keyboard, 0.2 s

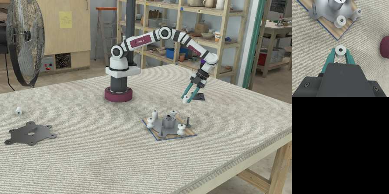R 250 566 1413, -48 87 -10, -78 -36 51, 29. Camera 1419, 2 37 93, 100 -6 0

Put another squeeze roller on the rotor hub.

> a1 r5 s38 k8 e3 j1 x9
